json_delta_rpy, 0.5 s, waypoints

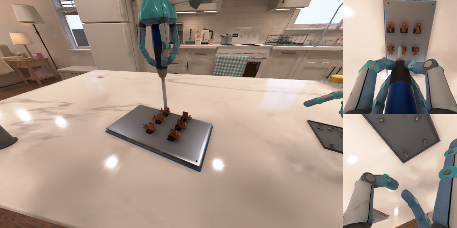R 421 -409 90, -4 21 -98, -95 31 10, 12, tips 0 -12 111, 93 0 111, 0 13 111, -96 0 108. L 487 60 210, -2 -6 -100, -90 -44 4, 23, tips 0 19 122, 18 0 122, 0 -18 121, -19 0 122. Base. Camera 166 8 262, 83 7 -56, 8 -100 0

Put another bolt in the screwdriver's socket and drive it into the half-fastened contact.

{"right": {"position": {"x": 14.7, "y": -88.5, "z": -32.1}, "rotation": {"roll": -12.2, "pitch": -2.2, "yaw": -8.3}, "grip": 0.10, "thumb": {"thumb_x": 0.0, "thumb_y": 0.3, "thumb_z": -0.4}, "index": {"index_x": 2.6, "index_y": 0.0, "index_z": -2.6}, "middle": {"middle_x": 0.0, "middle_y": 0.3, "middle_z": 0.2}, "ring": {"ring_x": 0.4, "ring_y": 0.0, "ring_z": 0.4}}, "left": {"position": {"x": 3.9, "y": 11.9, "z": -23.8}, "rotation": {"roll": 3.5, "pitch": -1.0, "yaw": -2.0}, "grip": 0.07, "thumb": {"thumb_x": 0.0, "thumb_y": -28.1, "thumb_z": -20.0}, "index": {"index_x": -38.0, "index_y": -2.0, "index_z": -31.0}, "middle": {"middle_x": 0.0, "middle_y": 38.9, "middle_z": -34.0}, "ring": {"ring_x": 39.0, "ring_y": -2.0, "ring_z": -32.0}}}
